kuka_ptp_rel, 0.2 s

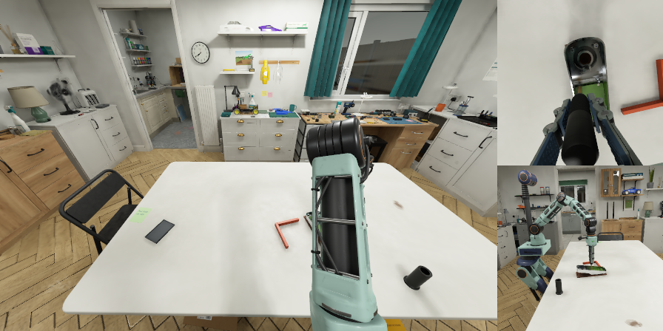R joints 1 44 -38 89 32 57 114, 518 -246 138, 0 1 -100, -28 96 1, 30. Torso joints 328. Base. Head 1 33. Camera 8 137 725, 84 1 -54, 1 -100 0

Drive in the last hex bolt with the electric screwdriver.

GRIP(15.0)
